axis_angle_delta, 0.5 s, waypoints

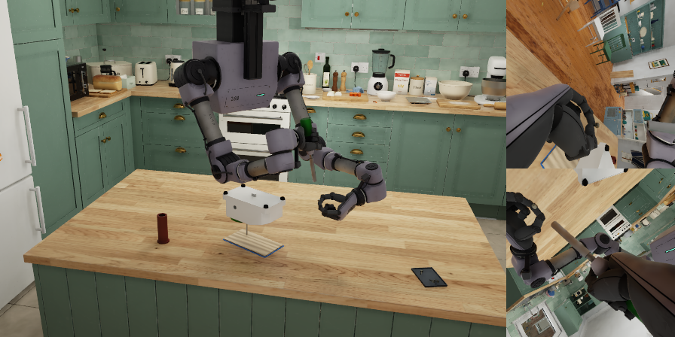R 456 39 461, 38 92 6, -85 37 -37, 0, tips 33 78 94, 26 110 122, 5 36 69, -10 31 66, -25 27 67. L 446 24 237, -74 -67 8, -51 63 58, 0, tips 15 -39 108, 21 -51 109, 5 -44 67, -12 -42 59, -28 -39 54. Base. Camera 1509 -1100 901, -74 58 -33, 62 79 1

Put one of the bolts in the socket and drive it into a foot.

right position: 1.5 2.2 -6.5; rotation: -0.82 0.57 0.01 11.6; thumb: 0.0 0.0 -0.1; index: 0.0 0.0 -0.1; middle: 0.0 0.7 -1.0; ring: -0.1 0.9 -1.7; little: -0.2 1.0 -2.2
left position: 0.0 0.0 0.0; thumb: 0.1 -0.3 -0.1; index: 0.0 0.4 -0.2; middle: 0.0 0.0 0.0; ring: 0.0 0.0 0.0; little: 0.0 0.0 0.0
base: 0.0 0.0 0.0
